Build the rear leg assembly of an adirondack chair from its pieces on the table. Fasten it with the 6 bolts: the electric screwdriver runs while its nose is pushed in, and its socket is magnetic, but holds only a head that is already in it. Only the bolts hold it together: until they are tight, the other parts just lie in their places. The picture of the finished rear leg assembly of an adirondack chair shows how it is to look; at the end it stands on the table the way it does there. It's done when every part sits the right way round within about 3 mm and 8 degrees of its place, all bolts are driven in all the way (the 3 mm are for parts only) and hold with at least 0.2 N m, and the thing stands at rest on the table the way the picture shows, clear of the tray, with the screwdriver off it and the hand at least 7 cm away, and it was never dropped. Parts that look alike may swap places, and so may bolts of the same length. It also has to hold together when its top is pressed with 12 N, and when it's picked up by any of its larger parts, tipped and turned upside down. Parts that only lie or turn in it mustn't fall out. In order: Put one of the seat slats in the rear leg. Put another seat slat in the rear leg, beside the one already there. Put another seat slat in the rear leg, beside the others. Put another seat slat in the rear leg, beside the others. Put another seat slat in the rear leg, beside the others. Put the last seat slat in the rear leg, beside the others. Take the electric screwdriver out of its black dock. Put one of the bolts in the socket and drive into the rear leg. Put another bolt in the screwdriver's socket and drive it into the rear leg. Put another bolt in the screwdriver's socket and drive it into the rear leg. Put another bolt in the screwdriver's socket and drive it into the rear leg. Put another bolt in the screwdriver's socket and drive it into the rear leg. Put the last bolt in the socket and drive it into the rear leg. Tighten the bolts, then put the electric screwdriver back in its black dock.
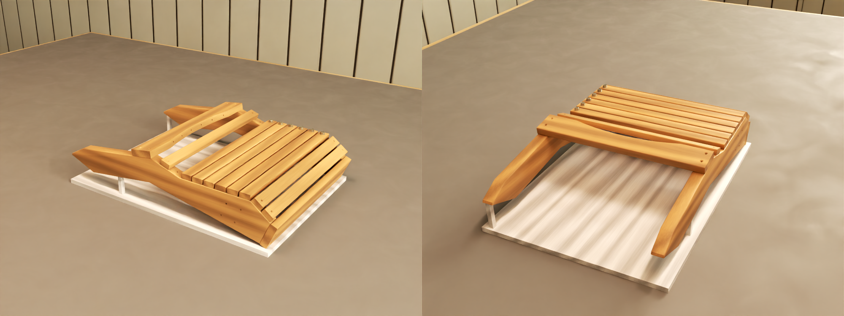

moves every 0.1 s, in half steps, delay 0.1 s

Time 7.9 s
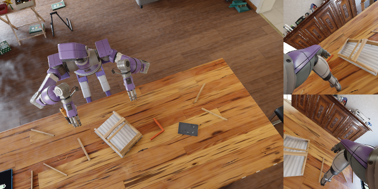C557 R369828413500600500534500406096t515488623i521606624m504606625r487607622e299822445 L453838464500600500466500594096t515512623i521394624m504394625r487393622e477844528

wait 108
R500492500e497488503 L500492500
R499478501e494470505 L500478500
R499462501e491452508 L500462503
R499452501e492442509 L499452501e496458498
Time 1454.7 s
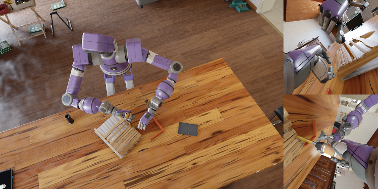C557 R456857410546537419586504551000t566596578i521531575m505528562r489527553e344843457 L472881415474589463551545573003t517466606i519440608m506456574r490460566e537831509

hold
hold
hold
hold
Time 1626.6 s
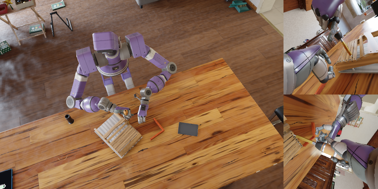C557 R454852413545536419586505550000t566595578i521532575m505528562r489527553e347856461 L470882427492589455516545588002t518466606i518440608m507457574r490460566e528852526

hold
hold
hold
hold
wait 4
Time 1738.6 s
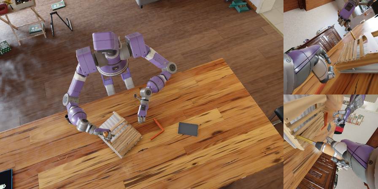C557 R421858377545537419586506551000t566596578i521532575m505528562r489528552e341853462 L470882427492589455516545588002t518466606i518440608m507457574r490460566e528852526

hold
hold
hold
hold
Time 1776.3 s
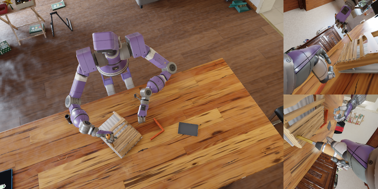C557 R426858373545536419586506551000t566596578i521532575m505528562r489528552e346853458 L470882427492589455516545588002t518466606i518440608m507457574r490460566e528852526

hold
hold
hold
hold
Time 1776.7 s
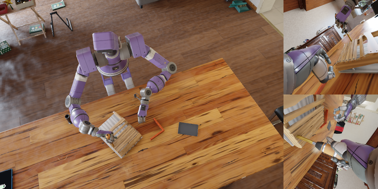C557 R426858373545536419586506551000t566596578i521532575m505528562r489528552e346853458 L470882427492589455516545588002t518466606i518440608m507457574r490460566e528852526

hold
hold
hold
hold
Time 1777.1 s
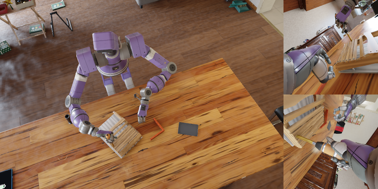C557 R426858373545536419586506551000t566596578i521532575m505528562r489528552e346853458 L470882427492589455516545588002t518466606i518440608m507457574r490460566e528852526

hold
R499498501503500500500
hold
hold
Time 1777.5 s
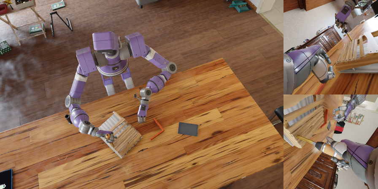C557 R426858373545537419586505551000t566596578i521532575m505528562r489528552e346853458 L470882427492589455516545588002t518466606i518440608m507457574r490460566e528852526

hold
hold
hold
hold
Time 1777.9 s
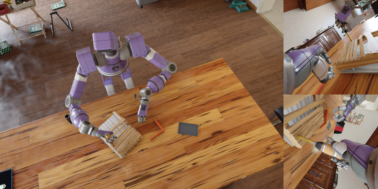C557 R426858373545537419586505551000t566596578i521532575m505528562r489528552e346853458 L470882427492589455516545588002t518466606i518440608m507457574r490460566e528852526

hold
hold
hold
hold
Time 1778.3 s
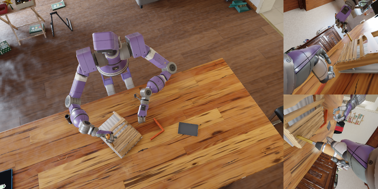C557 R426858373545537419586505551000t566596578i521532575m505528562r489528552e346853458 L470882427492589455516545588002t518466606i518440608m507457574r490460566e528852526

hold
hold
hold
hold
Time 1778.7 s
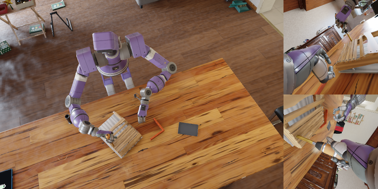C557 R426858373546537419586505551000t566596578i521532575m505528562r489528552e346853458 L470882427492589455516545588002t518466606i518440608m507457574r490460566e528852526

hold
hold
hold
hold
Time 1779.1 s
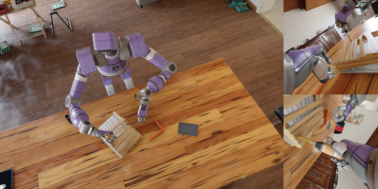C557 R426858373546537419586505551000t566596578i521532575m505528562r489528552e346853458 L470882427492589455516545588002t518466606i518440608m507457574r490460566e528852526

hold
hold
hold
hold
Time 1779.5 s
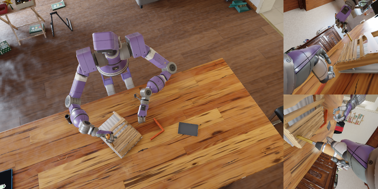C557 R426858373545537419586505551000t566596578i521532575m505528562r489528552e346853458 L470882427492589455516545588002t518466606i518440608m507457574r490460566e528852526

hold
hold
hold
hold
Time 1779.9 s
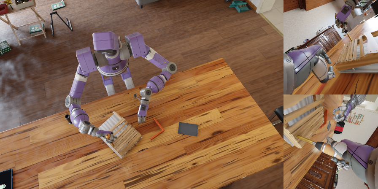C557 R426858373545537419586505551000t566596578i521532575m505528562r489528552e346853458 L470882427492589455516545588002t518466606i518440608m507457574r490460566e528852526

hold
hold
hold
hold
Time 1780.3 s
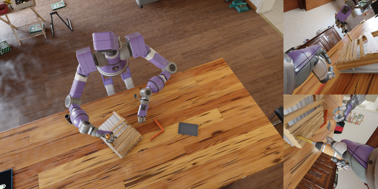C557 R426858373545537419586505551000t566596578i521532575m505528562r489528552e346853458 L470882427492589455516545588002t518466606i518440608m507457574r490460566e528852526

hold
hold
hold
hold
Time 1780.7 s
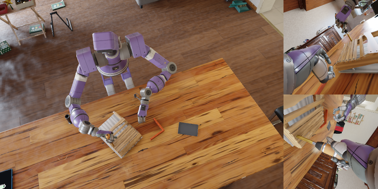C557 R426858373545537419586505551000t566596578i521532575m505528562r489528552e346853458 L470882427492589455516545588002t518466606i518440608m507457574r490460566e528852526

hold
hold
hold
hold
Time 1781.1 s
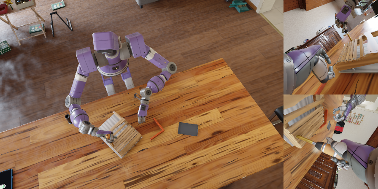C557 R426858373545537419586505551000t566596578i521532575m505528562r489528552e346853458 L470882427492589455516545588002t518466606i518440608m507457574r490460566e528852526

hold
hold
hold
hold
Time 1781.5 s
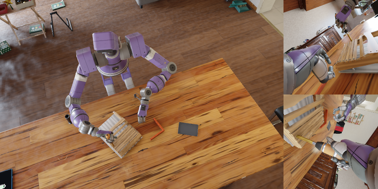C557 R426858373545537419586505551000t566596578i521532575m505528562r489528552e346853458 L470882427492589455516545588002t518466606i518440608m507457574r490460566e528852526

hold
hold
hold
hold
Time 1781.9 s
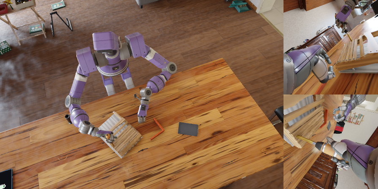C557 R426858373545537419586505551000t566596578i521532575m505528562r489528552e346853458 L470882427492589455516545588002t518466606i518440608m507457574r490460566e528852526

hold
hold
hold
hold
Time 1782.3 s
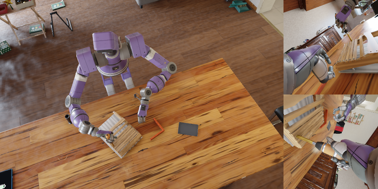C557 R426858373545537419586505551000t566596578i521532575m505528562r489528552e346853458 L470882427492589455516545588002t518466606i518440608m507457574r490460566e528852526

hold
hold
hold
hold
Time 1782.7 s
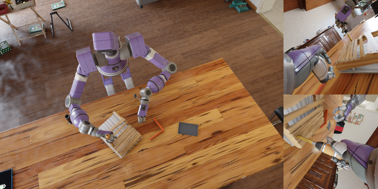C557 R426858373545537419586505551000t566596578i521532575m505528562r489528552e346853458 L470882427492589455516545588002t518466606i518440608m507457574r490460566e528852526

hold
hold
hold
hold
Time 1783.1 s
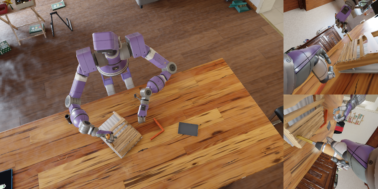C557 R426858373545537419586505551000t566596578i521532575m505528562r489528552e346853458 L470882427492589455516545588002t518466606i518440608m507457574r490460566e528852526

hold
hold
hold
hold
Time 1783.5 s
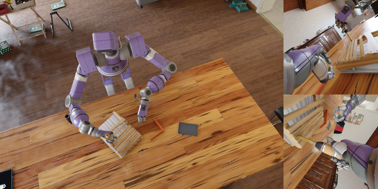C557 R426858373545537419586505551000t566596578i521532575m505528562r489528552e346853458 L470882427492589455516545588002t518466606i518440608m507457574r490460566e528852526

hold
hold
hold
hold
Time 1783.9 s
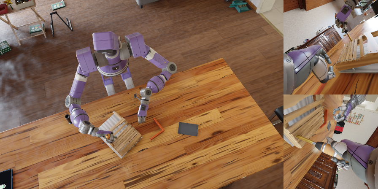C557 R426858373545537419586505551000t566596578i521532575m505528562r489528552e346853458 L470882427492589455516545588002t518466606i518440608m507457574r490460566e528852526

hold
hold
hold
hold
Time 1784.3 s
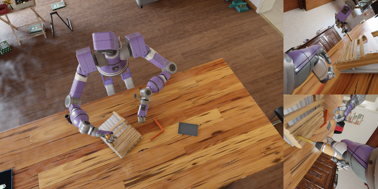C557 R426858373545537419586505551000t566596578i521532575m505528562r489528552e346853458 L470882427492589455516545588002t518466606i518440608m507457574r490460566e528852526

hold
hold
hold
hold
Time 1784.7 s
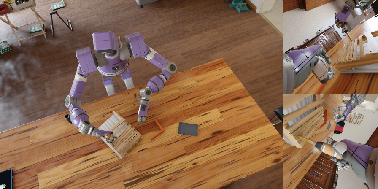C557 R426858373545537419586505551000t566596578i521532575m505528562r489528552e346853458 L470882427492589455516545588002t518466606i518440608m507457574r490460566e528852526

hold
hold
hold
hold
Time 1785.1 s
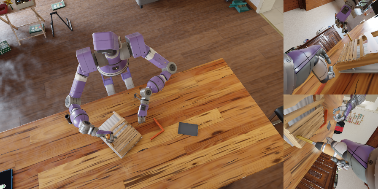C557 R426858373545537419586505551000t566596578i521532575m505528562r489528552e346853458 L470882427492589455516545588002t518466606i518440608m507457574r490460566e528852526

hold
hold
hold
hold
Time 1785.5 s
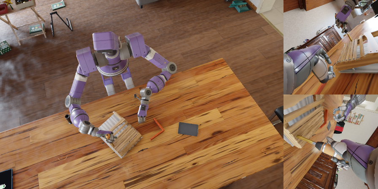C557 R426858373545537419586505551000t566596578i521532575m505528562r489528552e346853458 L470882427492589455516545588002t518466606i518440608m507457574r490460566e528852526

hold
hold
hold
hold
